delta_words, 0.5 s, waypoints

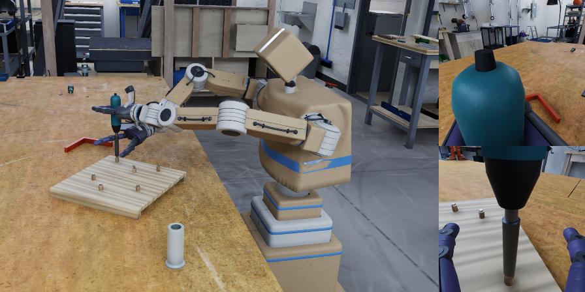R -345 593 1501, -65 21 -73, -75 0 66, 126, tips 0 -75 146, 0 74 147. L -373 465 1563, -83 7 56, 56 -1 83, 0, tips 0 -23 143, 0 -30 157. Base. Camera 1440, 2 35 94, 100 -5 0

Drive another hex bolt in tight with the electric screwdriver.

R away 1t500501500i500500500 L down 8 tipaway 0t504466466i496557481 B500500500
